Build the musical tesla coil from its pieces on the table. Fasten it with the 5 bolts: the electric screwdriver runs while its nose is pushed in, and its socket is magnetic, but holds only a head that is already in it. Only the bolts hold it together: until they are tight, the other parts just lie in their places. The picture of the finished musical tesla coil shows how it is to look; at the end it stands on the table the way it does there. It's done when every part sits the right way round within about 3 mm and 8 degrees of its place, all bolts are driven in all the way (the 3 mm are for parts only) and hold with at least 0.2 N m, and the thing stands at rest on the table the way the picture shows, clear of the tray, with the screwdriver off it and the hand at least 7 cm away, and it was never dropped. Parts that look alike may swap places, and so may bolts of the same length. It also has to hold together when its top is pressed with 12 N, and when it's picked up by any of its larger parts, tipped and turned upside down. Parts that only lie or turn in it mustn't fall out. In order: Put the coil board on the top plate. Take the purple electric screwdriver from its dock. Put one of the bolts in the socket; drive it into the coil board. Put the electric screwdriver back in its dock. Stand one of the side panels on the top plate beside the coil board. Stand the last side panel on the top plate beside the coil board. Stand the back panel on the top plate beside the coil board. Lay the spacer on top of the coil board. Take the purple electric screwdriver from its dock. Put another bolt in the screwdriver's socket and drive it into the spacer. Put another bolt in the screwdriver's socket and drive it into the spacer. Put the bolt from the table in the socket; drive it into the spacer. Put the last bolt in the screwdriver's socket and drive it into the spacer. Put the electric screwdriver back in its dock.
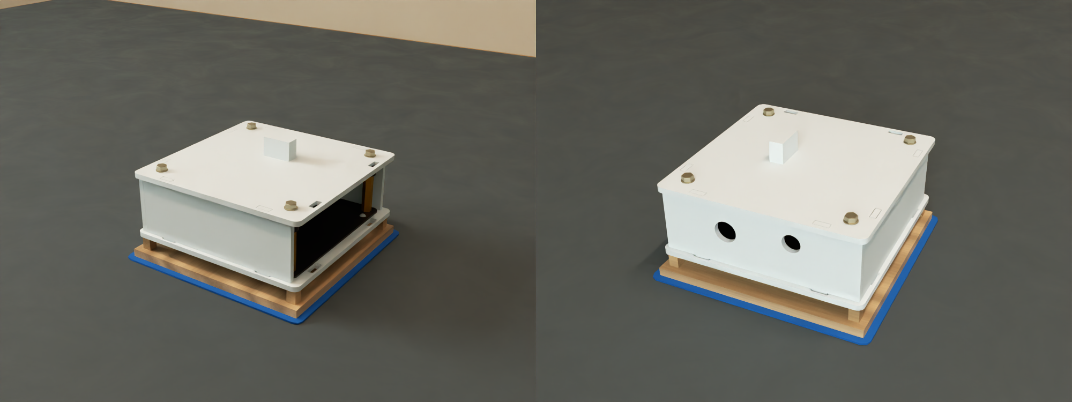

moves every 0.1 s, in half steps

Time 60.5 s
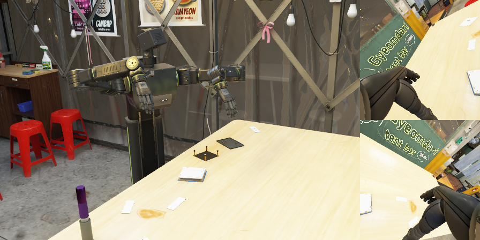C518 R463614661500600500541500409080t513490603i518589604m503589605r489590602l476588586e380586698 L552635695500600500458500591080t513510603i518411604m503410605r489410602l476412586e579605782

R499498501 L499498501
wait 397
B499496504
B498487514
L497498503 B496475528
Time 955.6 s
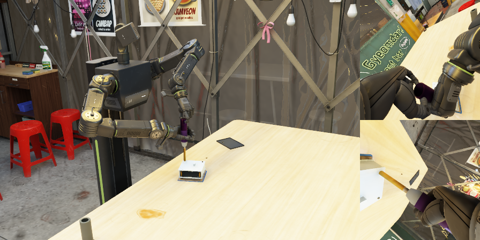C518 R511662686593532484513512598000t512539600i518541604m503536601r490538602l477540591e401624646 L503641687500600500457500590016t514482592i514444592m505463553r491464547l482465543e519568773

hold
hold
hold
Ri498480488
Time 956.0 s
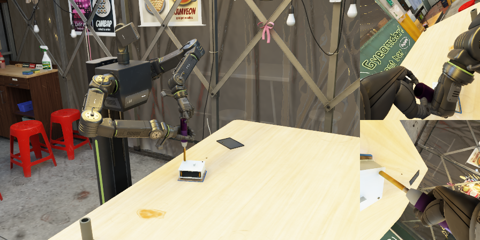C518 R511662686593532484513512598000t512539600i518541604m503536601r490538602l477540591e401624646 L503641687500600500457500590016t514482592i514444592m505463553r491464547l482465543e519568773

hold
hold
Ri498481489
hold
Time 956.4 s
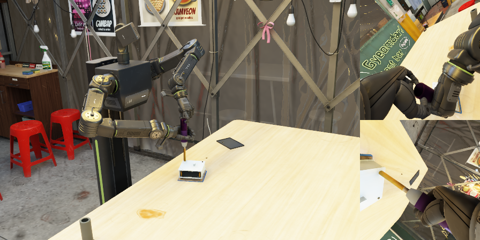C518 R511662686593532484513512598000t512539600i518540604m503536601r490538602l477540591e401624646 L503641687500600500457500590016t514482592i514444592m505463553r491464547l482465543e519568773

R497502503 L499502501
R497504503 L499504501
hold
hold
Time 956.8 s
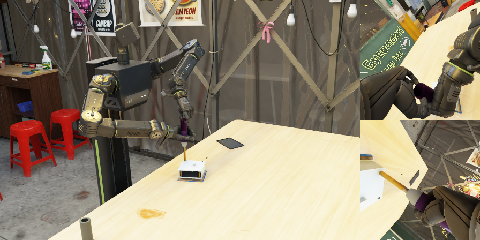C518 R511662686593532484513512598000t512539600i518540604m503536601r490538602l477540591e401624646 L503641687501600500457500590016t514482592i514444592m505463553r491464547l482465543e519568773

hold
hold
L500502500
hold
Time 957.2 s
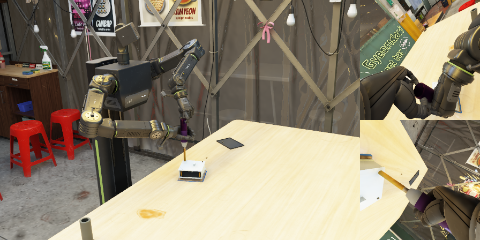C518 R511662686594531484513512598000t512539600i518540604m503536601r490538602l477540591e401624646 L503641687501600500457500590016t514482592i514444592m505463553r491464547l482465543e520568773

R497504500
hold
hold
hold
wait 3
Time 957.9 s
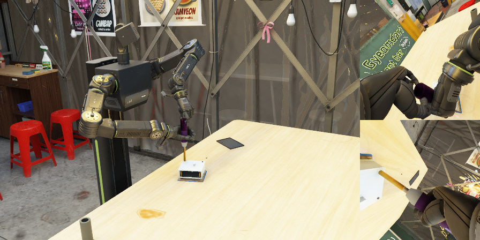C518 R511662686594531484513512598000t512539600i518540604m503536601r490538602l477540591e401624646 L503641687501600500457500590016t514482592i514444592m505463553r491464547l482465543e520568773

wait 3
R497502500
R497500500
L499500499
R497498500
L499500499
Lt502478489i504520488
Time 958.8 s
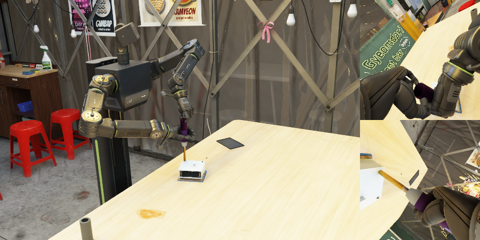C518 R511662686594531484513512598000t512539600i518540604m503536601r490538602l477540591e401624646 L503641687500600500457500590016t514482592i514444592m505463553r491464547l482465543e519568773

Lt501490497i502510496
R497500500 L500500500t500501500i500500501
Li500499500
Lt500502500i499498500
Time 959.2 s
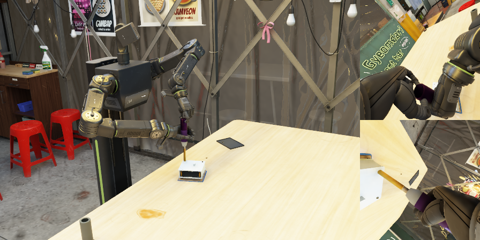C518 R511662686594531484513512598000t512539600i518540604m503536601r490538602l477540591e401624646 L503641687500600500457500590019t513484592i514443592m505463553r491464547l482465543e519568774

R496500498 Lt500502499i499497499
Lt500504499i499495499
Lt498508499i499489499m500501504r500501504l500500502
Rt507529481 Lt499509501i499490500m500500505r500501503l501502504
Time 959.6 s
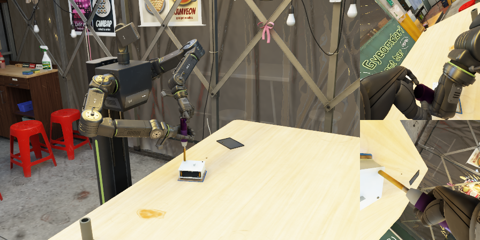C518 R511662686593531483513513598000t512539600i518541604m503537601r490538602l477540591e401623646 L503641686501600500457500590028t512490591i513435591m505463555r491465549l482465544e519568773

Lt499506500i499493500m500500505r500501506l501502505
Lt501499499m500500505l500501503
R497500500501502501500i498480488 Lm500500504r500501504l500500502
Lm500500504l500500501
